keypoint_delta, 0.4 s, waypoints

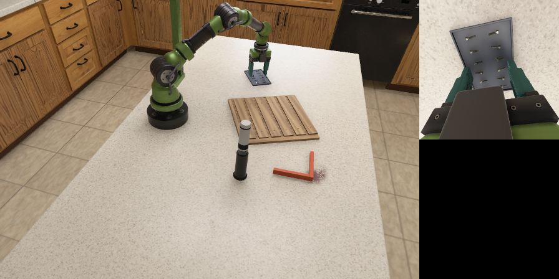R 249 743 1367, 0 100 0, -98 0 -20, 66. Camera 772, 1 66 75, 100 -1 0

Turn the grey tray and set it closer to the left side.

R500503500501499501501499499
